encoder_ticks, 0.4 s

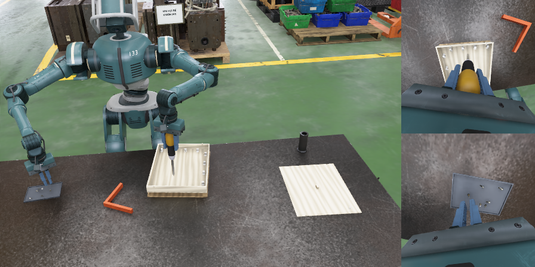R joints 68 55 -87 83 -100 72 -1, 496 -338 49, 2 3 -100, 50 -87 -2, 10. L joints 88 35 -82 74 -93 95 14, 564 213 235, 1 -2 -100, -42 -91 1, 36. Torso joints 401. Base. Camera 1708 281 1035, -84 4 -55, 7 100 -4
2822,2670,1061,2992,913,2868,2040,10,3053,2441,1114,2886,989,3131,2209,36,401,0,0,2048

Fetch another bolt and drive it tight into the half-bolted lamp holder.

2825,2660,1058,2981,904,2885,2052,10,3047,2466,1111,2762,976,3114,2060,0,401,0,0,2048
